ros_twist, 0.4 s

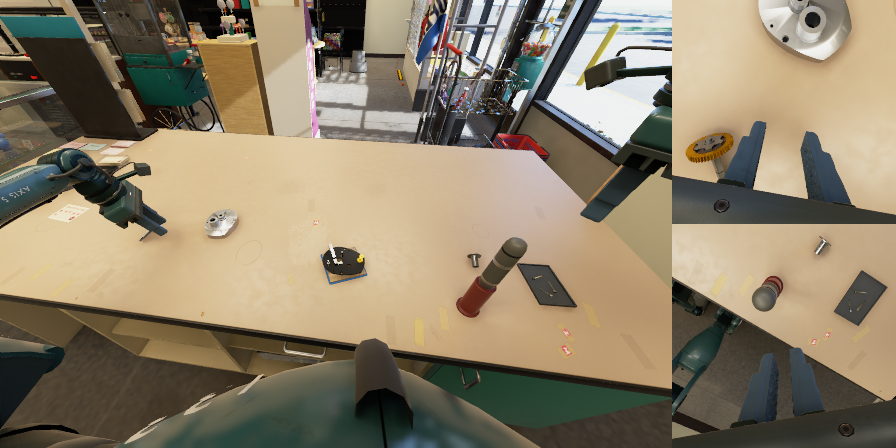R 389 -290 312, 0 0 -100, 71 -70 0, 13. L 493 530 72, 24 -22 -94, -79 -61 -6, 34. Base. Camera 111 11 506, 72 10 -69, 14 -99 0

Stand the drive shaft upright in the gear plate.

right_twist: {linear: {x: 0.000, y: 0.000, z: 0.000}, angular: {x: 0.00, y: 0.00, z: 0.00}}
right_gripper: {position: 0.013}
left_twist: {linear: {x: 0.014, y: 0.168, z: -0.014}, angular: {x: -0.13, y: 0.04, z: 0.71}}
left_gripper: {position: 0.034}
cmd_vel: {linear: {x: 0.000, y: 0.000}, angular: {z: 0.000}}
